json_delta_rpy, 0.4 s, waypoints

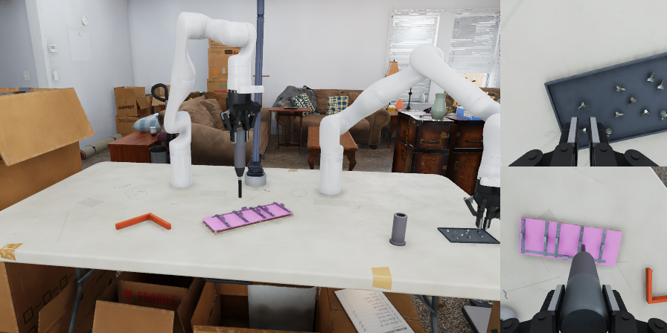R 431 -1 310, 0 0 -100, 71 -71 0, 37. L 429 779 54, 0 0 -100, -17 -99 0, 10. Camera 1583 190 542, -95 -13 -28, -13 99 0

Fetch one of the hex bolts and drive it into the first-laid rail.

{"right": {"position": {"x": 0.0, "y": 0.0, "z": 1.4}, "grip": 0.00}, "left": {"position": {"x": -12.9, "y": -43.7, "z": 17.9}, "rotation": {"roll": 0.0, "pitch": 0.0, "yaw": -24.9}, "grip": 0.12}}
